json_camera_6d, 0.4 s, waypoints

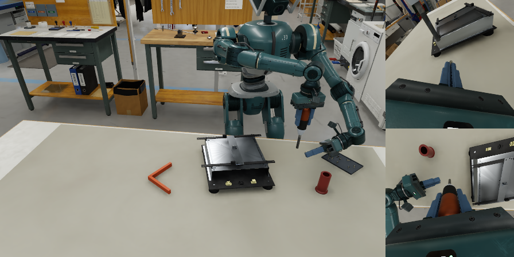R 434 -26 1092, 2 85 53, -99 7 -8, 34. L 495 110 1187, -92 38 13, 15 3 99, 2. Base. Camera 822, -2 -85 -53
{"right": {"position": [0.434, -0.026, 1.092], "rotation": [0.109, 0.525, -0.844, -0.994, 0.073, -0.084], "gripper": 0.034}, "left": {"position": [0.495, 0.110, 1.187], "rotation": [-0.372, -0.924, 0.086, 0.154, 0.030, 0.988], "gripper": 0.002}, "base": [0.000, 0.000, 0.000]}

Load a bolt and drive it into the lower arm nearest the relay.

{"right": {"position": [0.434, -0.027, 1.092], "rotation": [0.109, 0.524, -0.844, -0.994, 0.073, -0.083], "gripper": 0.000}, "left": {"position": [0.458, 0.106, 1.175], "rotation": [-0.248, -0.853, -0.460, -0.089, -0.452, 0.887], "gripper": 0.000}, "base": [0.000, 0.000, 0.000]}
